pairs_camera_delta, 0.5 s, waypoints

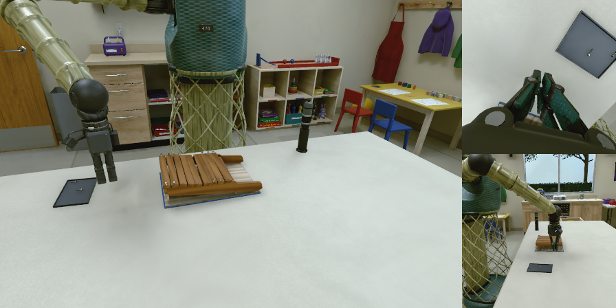R -358 62 804, -1 90 44, -45 -40 80, 6. Base. Camera 517, 2 -89 -45

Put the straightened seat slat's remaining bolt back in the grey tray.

position x=-112 y=+11 z=+25 rotation rx=-0.1 ry=+10.9 rz=+5.7 grip=-6 | base forward=+0 left=+0 turn_left=+0.0
